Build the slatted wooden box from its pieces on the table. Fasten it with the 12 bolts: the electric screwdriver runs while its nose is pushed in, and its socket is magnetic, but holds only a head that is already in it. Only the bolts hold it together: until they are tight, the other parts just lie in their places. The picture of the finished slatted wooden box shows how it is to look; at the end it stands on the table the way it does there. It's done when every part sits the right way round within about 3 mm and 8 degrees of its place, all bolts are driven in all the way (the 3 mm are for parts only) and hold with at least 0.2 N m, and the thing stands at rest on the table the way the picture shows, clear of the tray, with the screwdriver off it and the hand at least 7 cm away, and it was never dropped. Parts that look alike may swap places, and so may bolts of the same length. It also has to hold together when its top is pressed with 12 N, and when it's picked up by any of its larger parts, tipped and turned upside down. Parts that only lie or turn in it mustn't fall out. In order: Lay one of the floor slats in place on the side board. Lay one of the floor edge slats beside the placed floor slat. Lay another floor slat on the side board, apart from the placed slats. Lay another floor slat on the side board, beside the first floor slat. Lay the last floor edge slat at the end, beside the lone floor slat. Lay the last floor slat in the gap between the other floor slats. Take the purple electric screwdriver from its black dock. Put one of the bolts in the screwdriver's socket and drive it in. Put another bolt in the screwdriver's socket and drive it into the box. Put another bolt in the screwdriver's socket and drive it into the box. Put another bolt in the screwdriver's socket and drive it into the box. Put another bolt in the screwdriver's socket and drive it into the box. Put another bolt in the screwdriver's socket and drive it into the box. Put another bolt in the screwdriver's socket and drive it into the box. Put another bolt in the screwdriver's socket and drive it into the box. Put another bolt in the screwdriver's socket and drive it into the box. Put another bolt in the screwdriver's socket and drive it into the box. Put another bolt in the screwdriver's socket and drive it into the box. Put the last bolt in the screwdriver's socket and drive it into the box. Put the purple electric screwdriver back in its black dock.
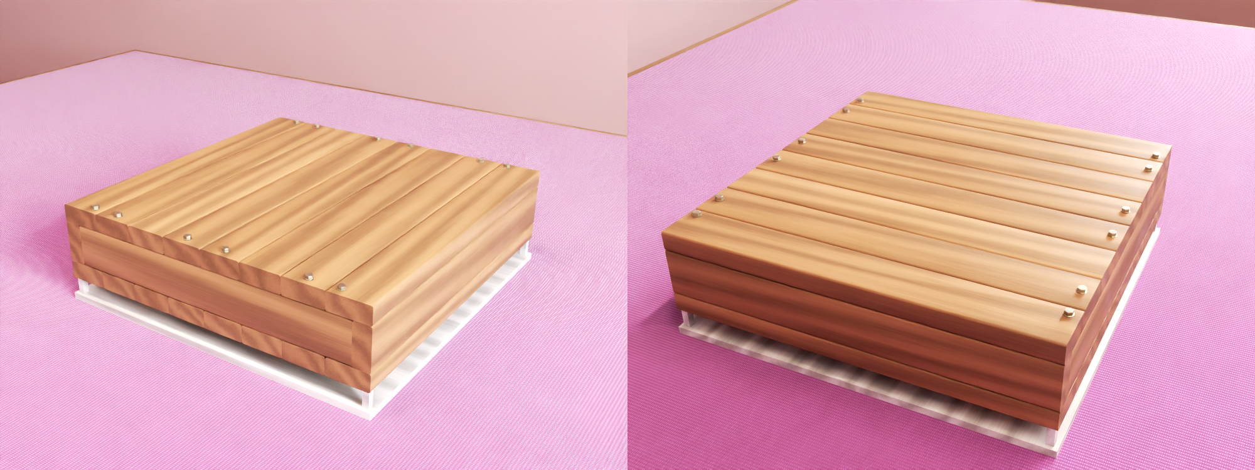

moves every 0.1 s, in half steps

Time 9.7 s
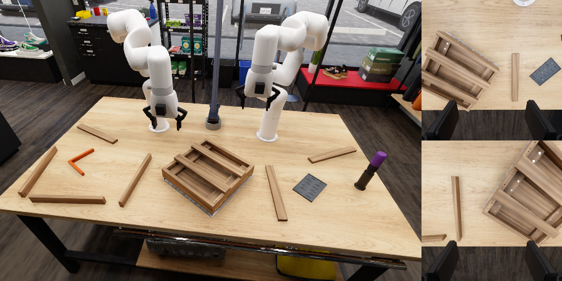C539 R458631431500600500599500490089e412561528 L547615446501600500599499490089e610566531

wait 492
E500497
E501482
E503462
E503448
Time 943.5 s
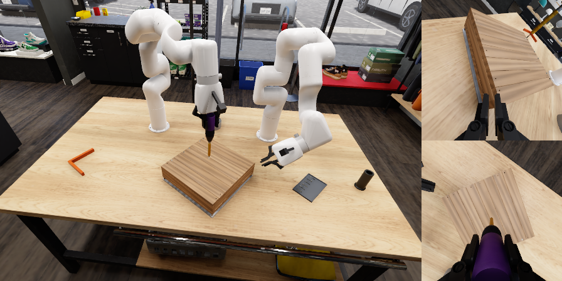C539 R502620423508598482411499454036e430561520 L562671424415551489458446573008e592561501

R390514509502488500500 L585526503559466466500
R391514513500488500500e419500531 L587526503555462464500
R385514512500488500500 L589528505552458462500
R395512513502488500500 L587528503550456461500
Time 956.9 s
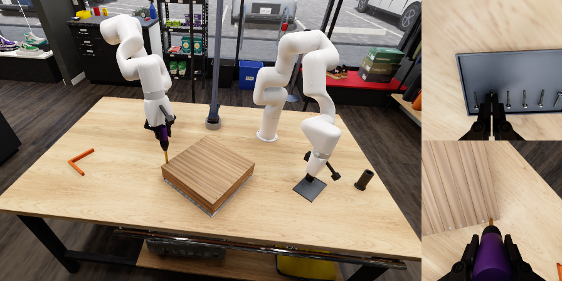C539 R454638428512598483420499440036e402563534 L622697427500600500423500436002e593563492

L494488503500504504500
L480474500497512508500
L461464496494522517500
L441462496491534527500
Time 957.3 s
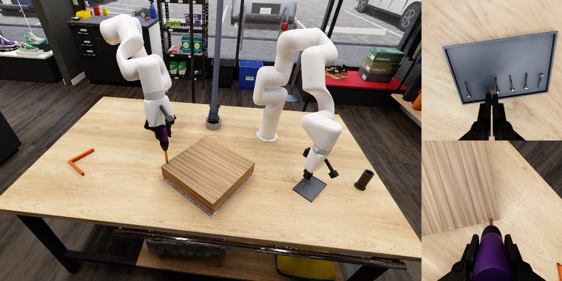C539 R454638428512598483420499440036e402563534 L617692427492600498417492445002e593561498

L427462494486546536500
R499514506 L413466491480554540500
L402466488477558545500
R499514506 L399466492473558545500
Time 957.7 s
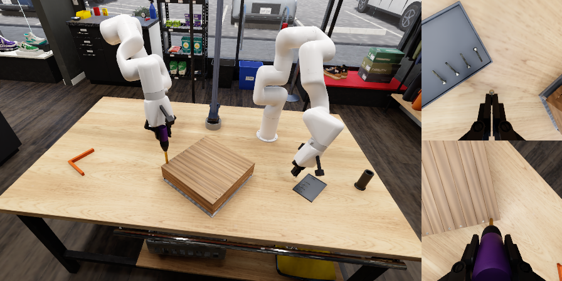C539 R454639428512598482420499440036e402563534 L599685425462592493409462483002e592561504

R498514504 L399464498467556546500
L398464501460554544500
L399464498456550545500
L399464498452548545500
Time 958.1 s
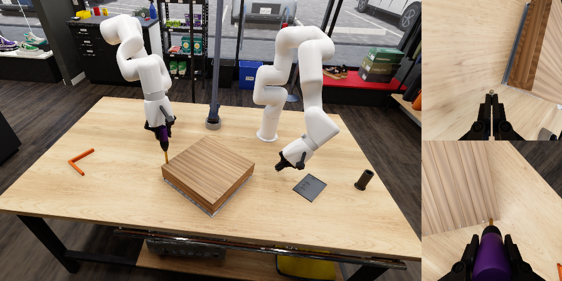C539 R454639428512598483420499440036e402563534 L578678425433573489427438529002e592560505

L403464498448544544500
L405464498444538542500
L403468498442534542500
L401466498440530542500
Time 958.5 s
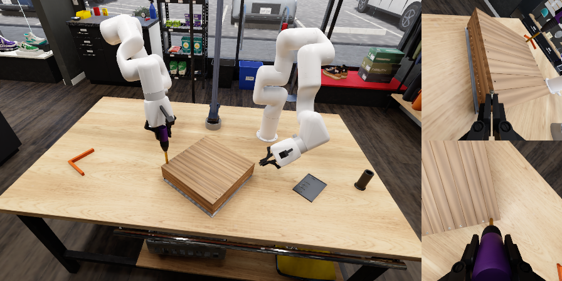C539 R454639428512598483420499439036e402563533 L558671424412546487459442570002e592561500

L401464498438526543500
L401468498444518540500
L401474498451514535500
L415480497465508528500
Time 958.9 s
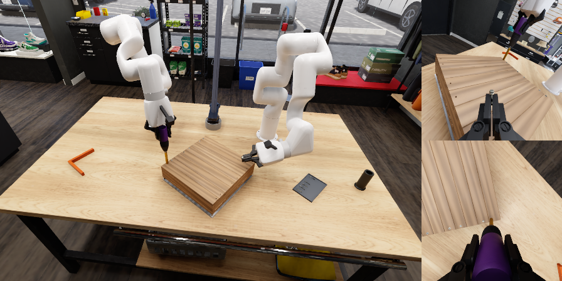C539 R454639428512598483420499440036e402563533 L538664424402516487482465592002e589564490

L431484495476504519500
L451492495489502511500
L469496495
L488500497
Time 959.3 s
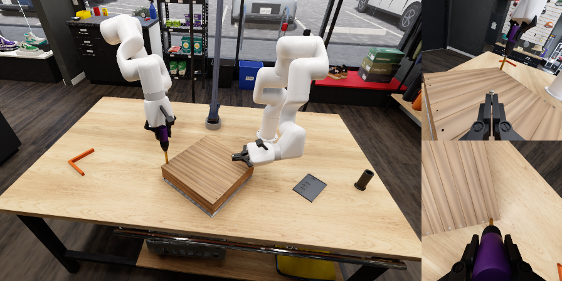C539 R454639428512598483420499440036e402563533 L529662423401508488486471595002e587565485

hold
L500502500
hold
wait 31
R499510506
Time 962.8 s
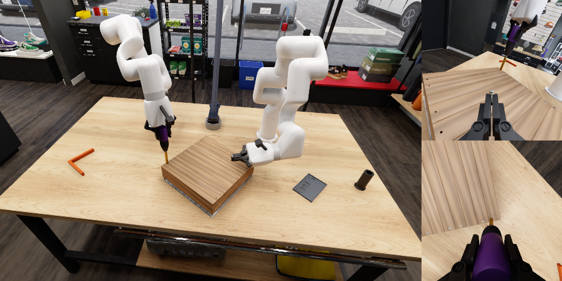C539 R454639428512598483420499440036e402563533 L528662423401509488486471595002e587565485

R500506504
R500498504
R500484504
R509472505
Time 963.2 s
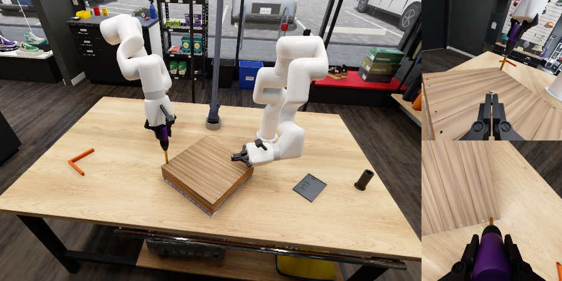C539 R455638428511598483420499440036e402563534 L528662423401509488486471595002e587565485

R528456499502496502500
R552454497502494500500
R576460496500492500500
R594460494500490500500
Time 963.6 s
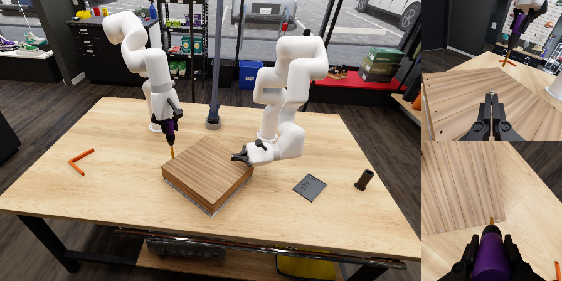C539 R464630428512598485422500437036e406562531 L528662423401509488486471595002e587565485

R608460493500488500500
R605462489498490500500
R605462487498490498500
R606466491500488500500
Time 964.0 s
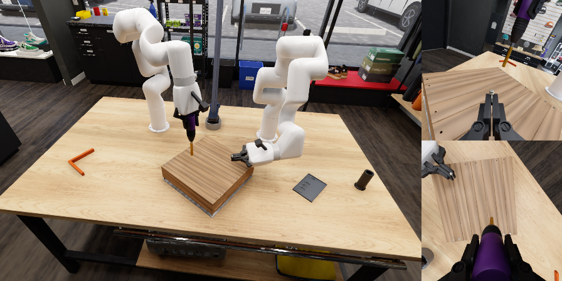C539 R483623426513598485427499432036e419560524 L528662423401509488486471595002e587565485

R607466489500488500500
R608466491498488500500
R607466487498488498500
R599470484500490498500
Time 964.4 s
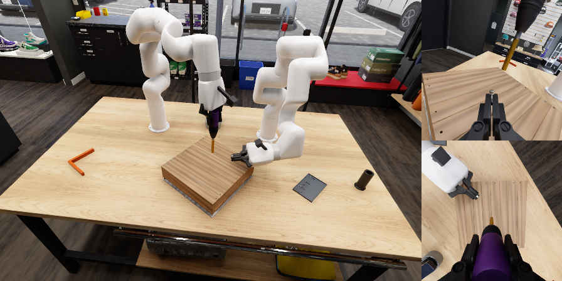C539 R508616424514598486434499425036e436562518 L528662423401509488486471595002e587565485

R583484485500492500500e574522474
R565496491500494500500
R548500495
R532504497
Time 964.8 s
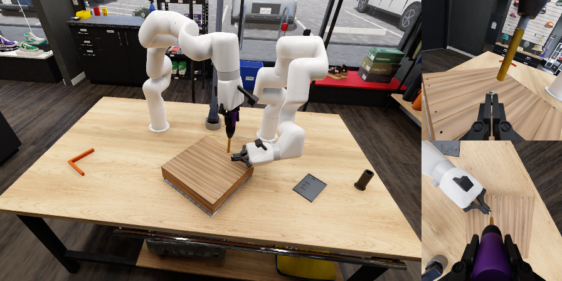C539 R522614422514598488437500422036e448566513 L528662423401509488486471595002e587565485

R516504498
hold
R500496500
hold
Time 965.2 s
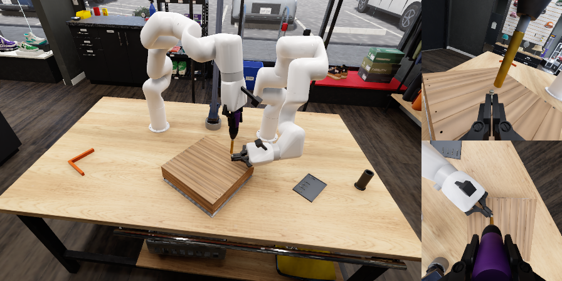C539 R525615422515598488437500422036e450567512 L528662423401509487486471595002e587565485

hold
R500498500
hold
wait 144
R506502497
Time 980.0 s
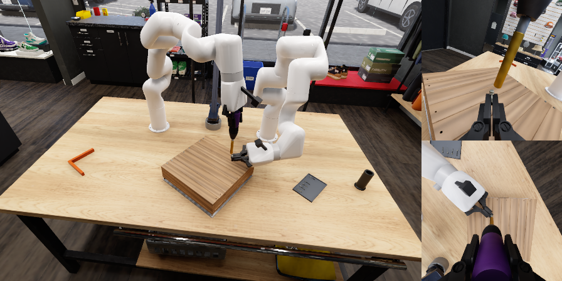C539 R525615422515598488437500422036e450567512 L528662423401509488486471595002e587565485

R510506495498498498500
R508506495
R500502498500498500500 L500498500
R498500500
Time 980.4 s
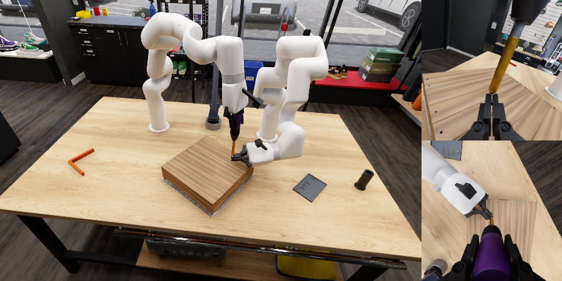C539 R526617421515598487438499421036e450567512 L528662423401509487486471595002e587565485

R500504500
R502504498
R502502496
hold
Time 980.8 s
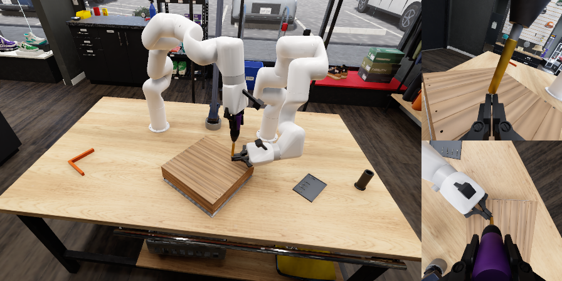C539 R526617421515598488438500421036e451567511 L528662423401509487485471594002e587565485

R500500496 L500498500496500498500
L500498498481500496500
R498502498 L500498496469500495500
L500498496461502494500
